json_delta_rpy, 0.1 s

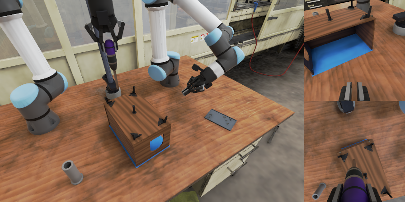R 285 -39 1194, 0 1 -100, 27 96 1, 34. L 396 280 935, -23 -77 -60, -93 35 -9, 8. Camera 861 -184 1394, -67 38 -64, 50 87 -2

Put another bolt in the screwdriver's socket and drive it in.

{"right": {"position": {"x": -4.7, "y": -8.2, "z": -10.3}, "grip": 0.28}, "left": {"position": {"x": 7.0, "y": 13.0, "z": -7.1}, "rotation": {"roll": 2.2, "pitch": -1.3, "yaw": -2.9}, "grip": 0.11}}
